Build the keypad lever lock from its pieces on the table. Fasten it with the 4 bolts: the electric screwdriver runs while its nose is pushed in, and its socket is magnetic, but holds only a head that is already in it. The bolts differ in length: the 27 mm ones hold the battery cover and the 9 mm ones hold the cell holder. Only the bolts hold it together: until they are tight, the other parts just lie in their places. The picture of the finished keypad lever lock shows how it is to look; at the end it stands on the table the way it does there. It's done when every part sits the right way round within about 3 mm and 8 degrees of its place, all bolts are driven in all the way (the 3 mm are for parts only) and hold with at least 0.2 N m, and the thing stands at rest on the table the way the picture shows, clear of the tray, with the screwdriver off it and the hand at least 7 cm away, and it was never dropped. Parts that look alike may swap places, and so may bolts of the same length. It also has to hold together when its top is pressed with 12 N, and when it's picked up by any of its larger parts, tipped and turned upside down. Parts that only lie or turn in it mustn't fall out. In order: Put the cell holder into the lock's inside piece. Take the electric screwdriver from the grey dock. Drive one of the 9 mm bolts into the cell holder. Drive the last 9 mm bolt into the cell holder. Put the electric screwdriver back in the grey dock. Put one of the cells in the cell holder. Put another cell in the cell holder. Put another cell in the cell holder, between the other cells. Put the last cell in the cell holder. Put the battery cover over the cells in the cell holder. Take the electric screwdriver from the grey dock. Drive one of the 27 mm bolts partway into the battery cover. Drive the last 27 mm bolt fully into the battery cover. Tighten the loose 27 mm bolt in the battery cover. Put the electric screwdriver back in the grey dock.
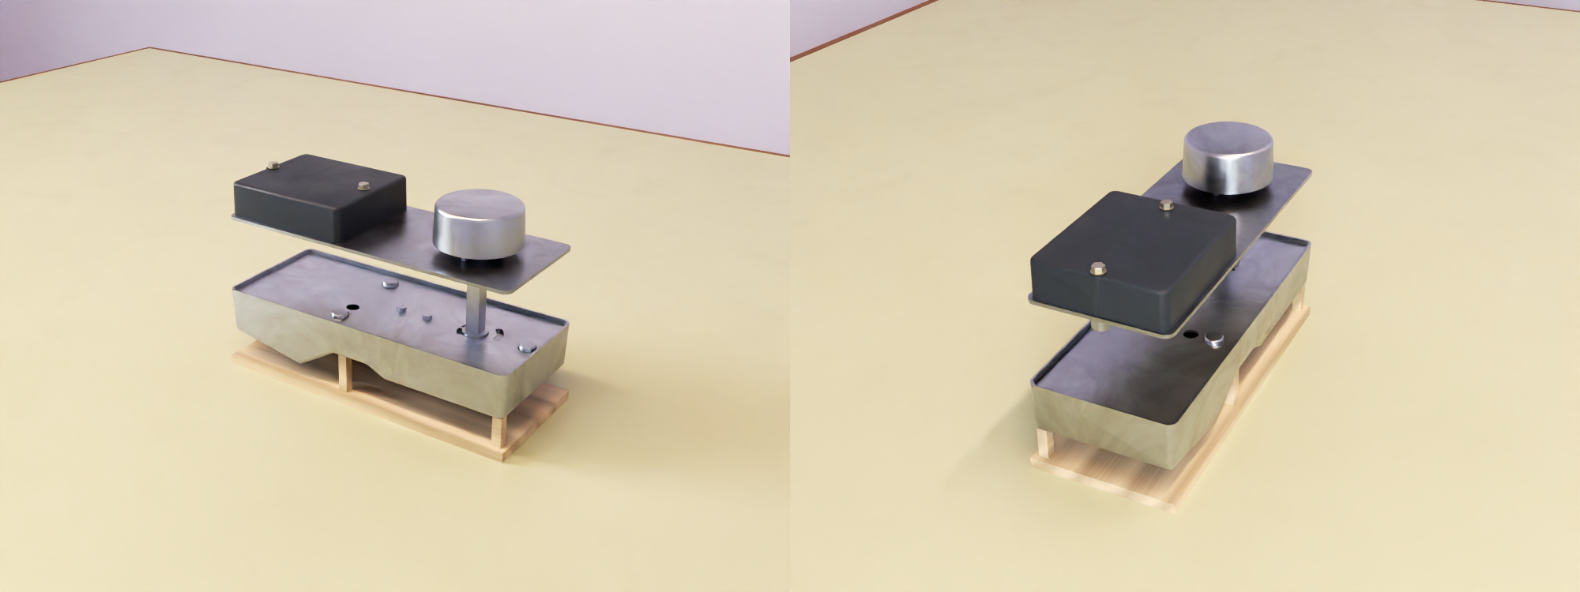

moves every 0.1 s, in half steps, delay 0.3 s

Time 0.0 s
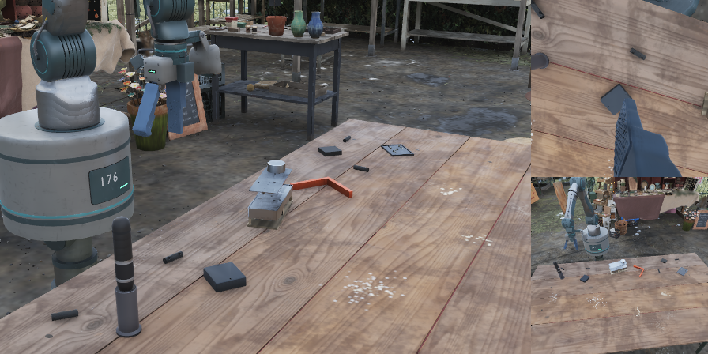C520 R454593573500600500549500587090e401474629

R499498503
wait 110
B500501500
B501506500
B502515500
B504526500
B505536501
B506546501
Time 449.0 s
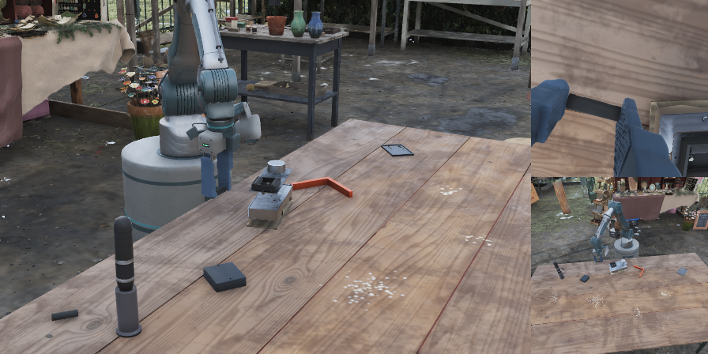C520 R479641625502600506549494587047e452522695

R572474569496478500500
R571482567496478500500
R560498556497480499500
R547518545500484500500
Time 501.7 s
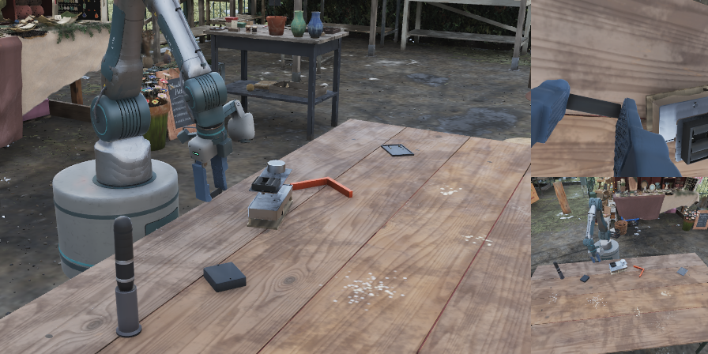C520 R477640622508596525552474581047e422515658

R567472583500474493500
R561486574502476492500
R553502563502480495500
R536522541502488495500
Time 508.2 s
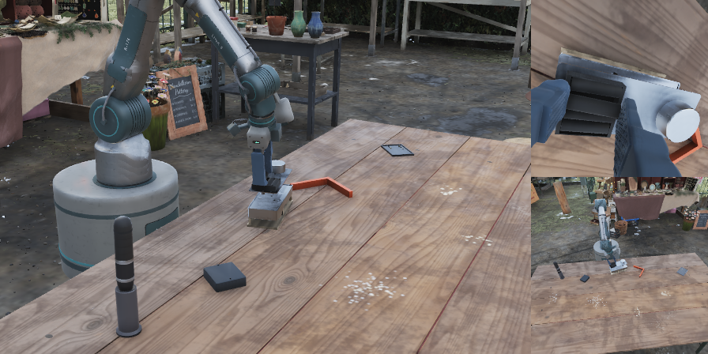C520 R500642649506595529523470593047e433517662

R498502501491500504500
R498502501491500504500
R500504500490500502500
R498504501492500501500
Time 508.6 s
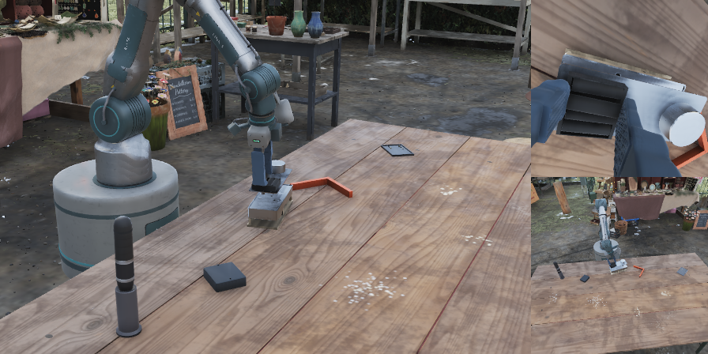C520 R500643650505597523523476594047e433516663

R498502501494500500500
R497500499496500501500
R497500499
R497502499
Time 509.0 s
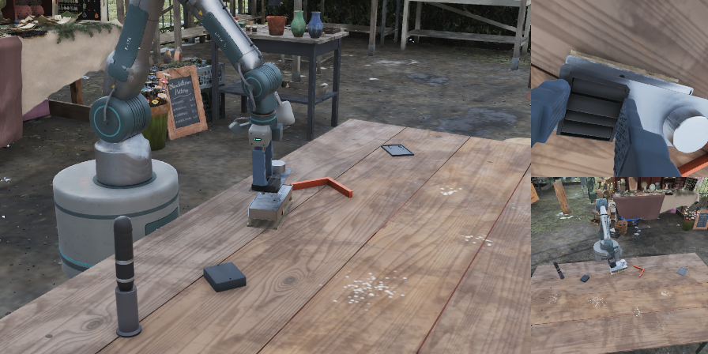C520 R500644649504598517524482596047e433516664

hold
R497502499
R497504499500500500500
hold
R498498501
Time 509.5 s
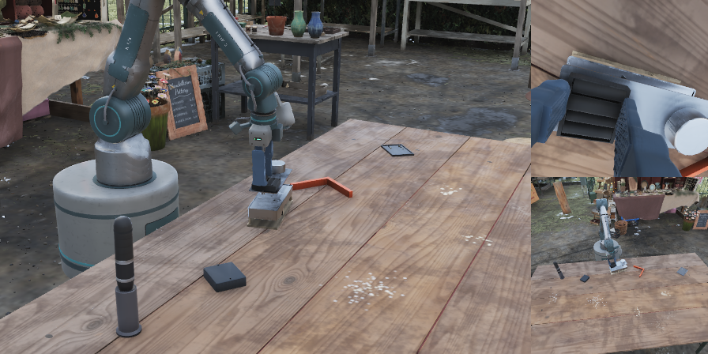C520 R500644649503599517524483596047e433516665

hold
hold
hold
hold
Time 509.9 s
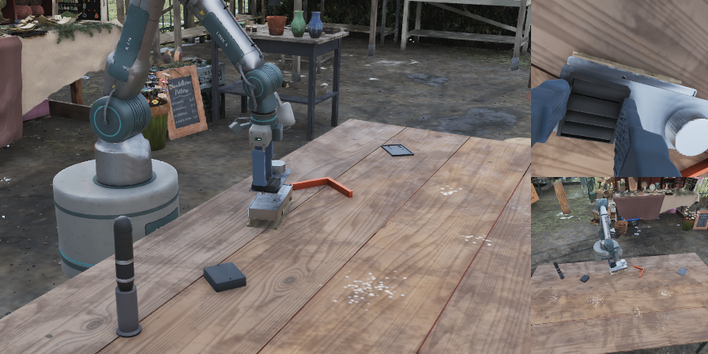C520 R500645649503599517524483596047e433516665

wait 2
R497498499500500500515
R497498499500500500504
R498498501500500500509
hold
R498496501
hold
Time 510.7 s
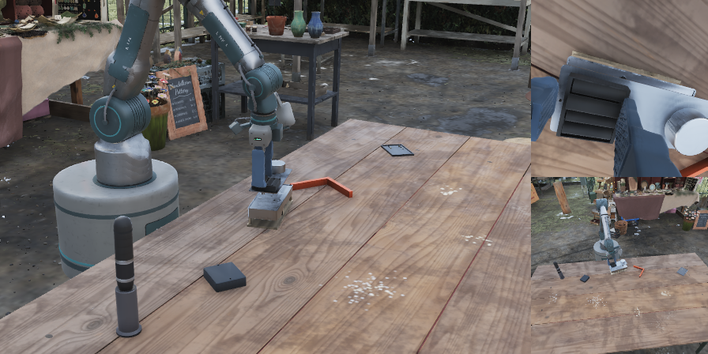C520 R500645649503599517524483596062e433516665

R494490502500500500506
R488474502
R478464505
R467468509
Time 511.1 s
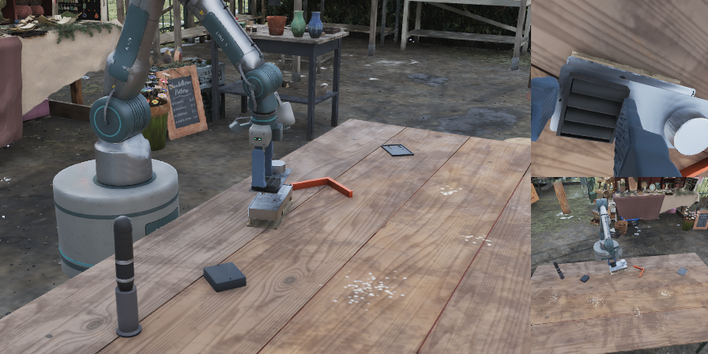C520 R500644649503599517524483596063e433516665

R467482509
hold
hold
hold
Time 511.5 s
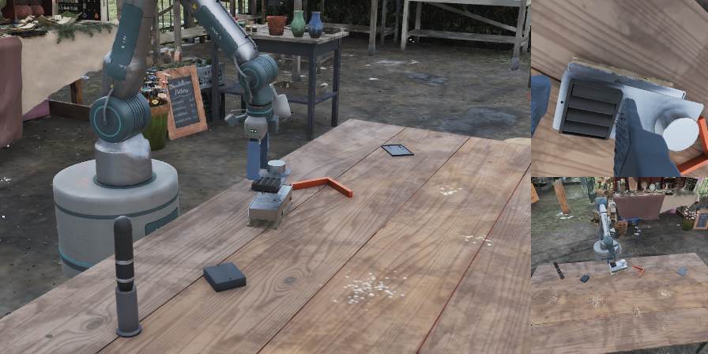C520 R496639651503599517524483596062e425514668

hold
hold
hold
hold
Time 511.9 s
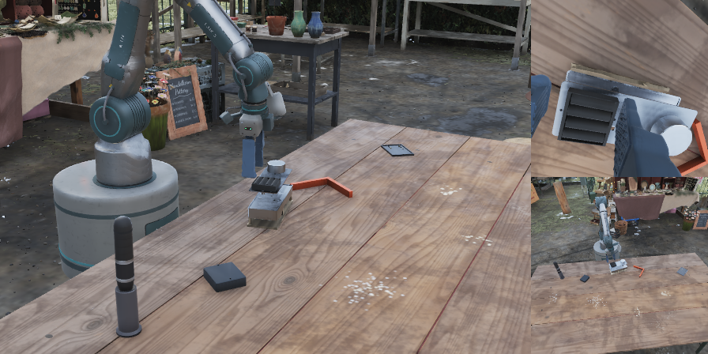C520 R495638651503599517524483596062e425514668

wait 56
R497498499499502498505
R494494483499508498500
R494490462497516499507
R493488432497524499500
R490488409496532500505
R488492394494536501500
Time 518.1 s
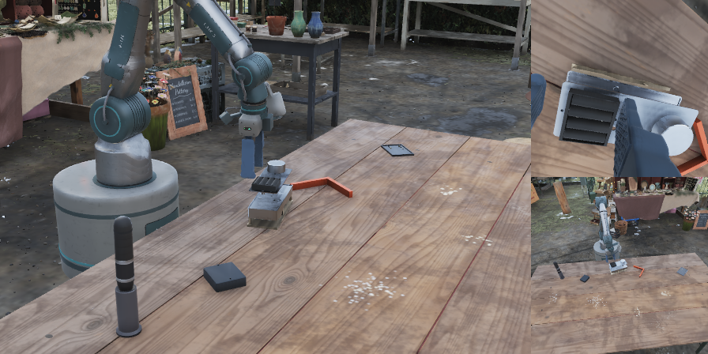C520 R494638647505599516529483594070e424514667

R486500390495536503505
R487508392495536503500
R488514392495536503500
R491518396495534504500
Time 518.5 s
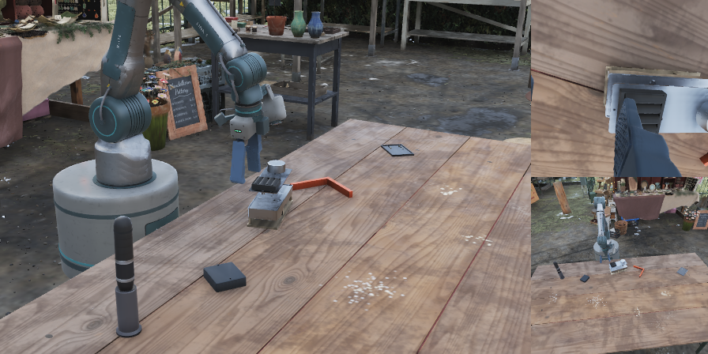C520 R492636630507599513547485587081e425515662

R493522397495532504500
R493522395494530503500
R490522393494530503505
R489524392495528503500
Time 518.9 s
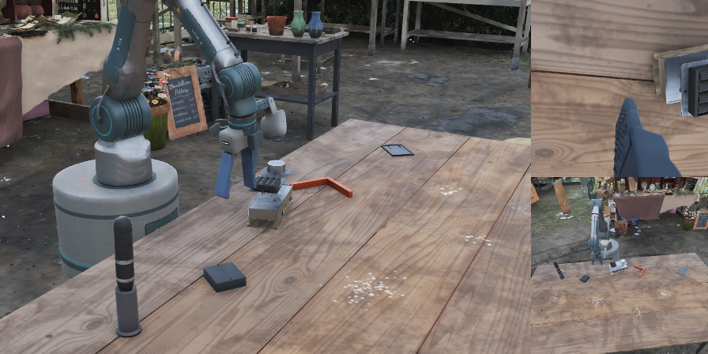C520 R491640609508599509567488573080e430518651

R488530393495528504500
R491538397495526504500
R493546406495524504497
R497554429495518504500
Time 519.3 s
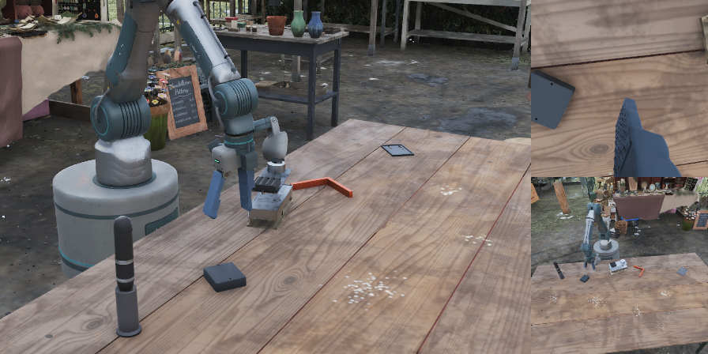C520 R489645587507600506581491558085e435524639

R495558457496512503500
R495554482
R495544496
R499524502
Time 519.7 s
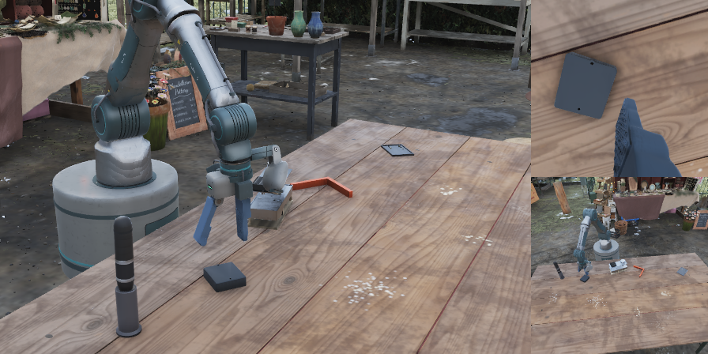C520 R487655570505600503589494546083e440532627

hold
hold
hold
hold
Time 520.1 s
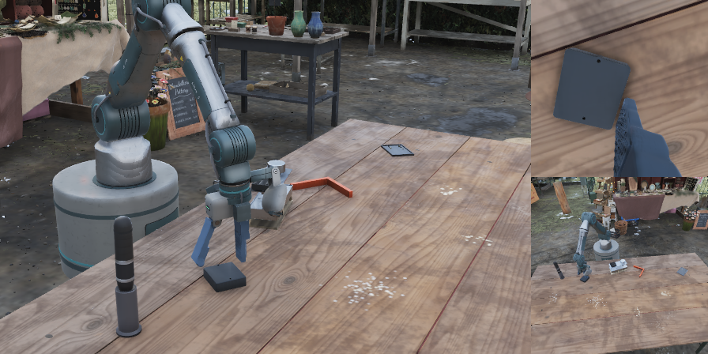C520 R487663568504600503589495544082e442535624

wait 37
R499498502498500499503
R500508504498500499503
R501520507499500497503
R503530508501500498503
R502530505501500498494
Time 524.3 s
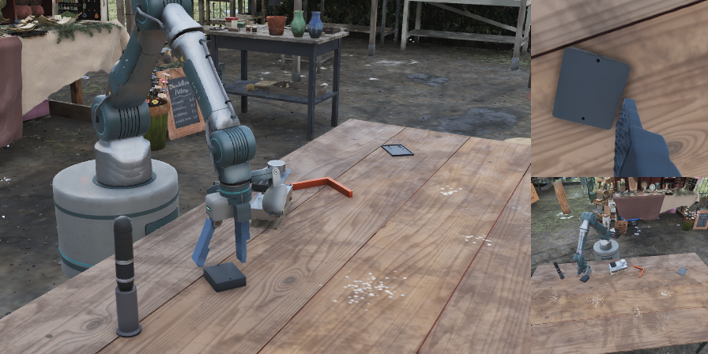C520 R487663568505600502589495545082e442535624

R501526503
R499524502
R499516502
hold
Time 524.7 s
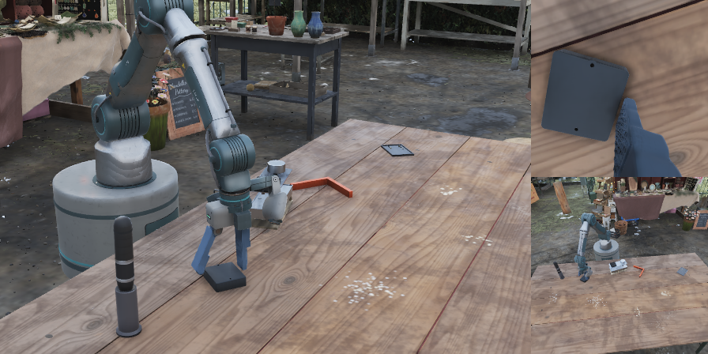C520 R488670569506600502589494545082e444538621

hold
hold
hold
R499498502
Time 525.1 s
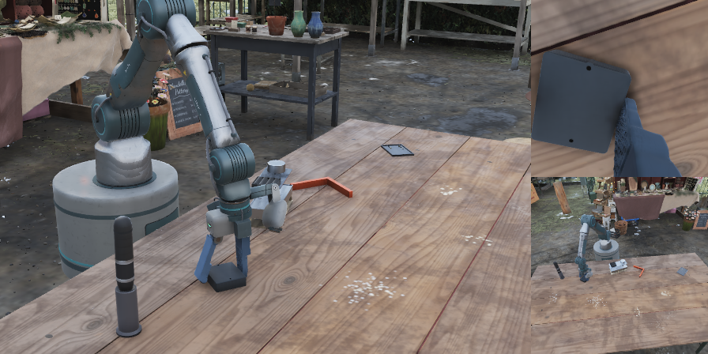C520 R487672569506600502589494545080e444539620

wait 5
R498498504498500499492
R497500503
R497502503500500500481
hold
hold
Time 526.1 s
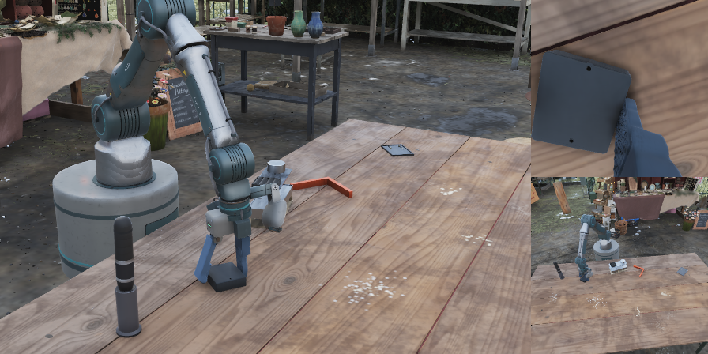C520 R487673569506600502589494545070e444539621

hold
hold
R498500504500500500490
hold
hold
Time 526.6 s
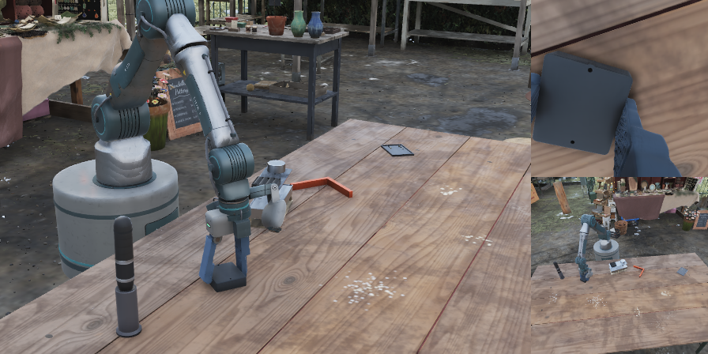C520 R487673569506600501589494545068e444539621

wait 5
R498490504
R498470508500498500500
R500448515498490499500
R502438529498478499500
R503436539497468501500
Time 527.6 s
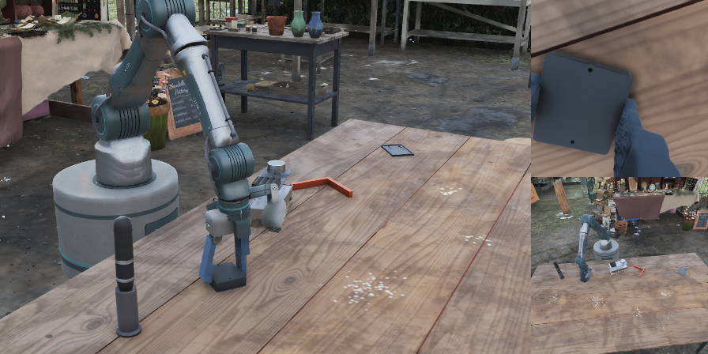C520 R487672569506600502589494545068e444538622

R503440545497464501500
R504444545496462500500
R501452548498460499500
R502458549497460500500
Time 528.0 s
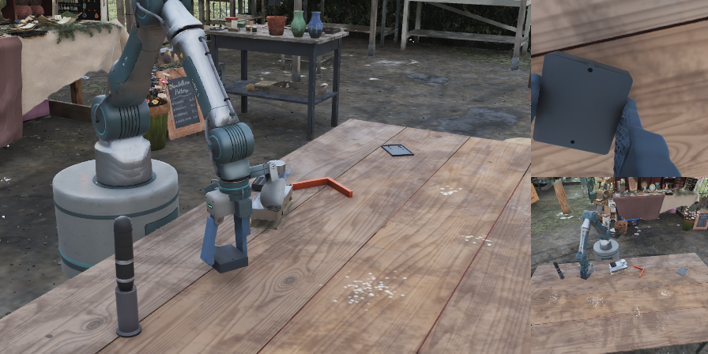C520 R487660575506600501581495559068e440530631

R503462548497462500500
R502464548497462500500
R503468548498462501500
R503472548498460501500
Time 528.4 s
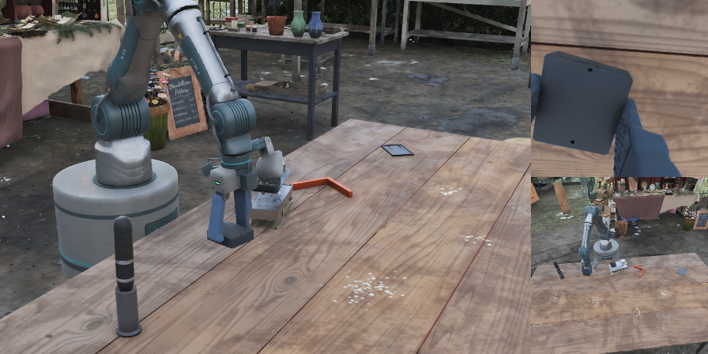C520 R488651584506600500561496579068e436524640

R504474548498460501500
R502476548500462500500
R504478545500462500500
R504478543498462501500
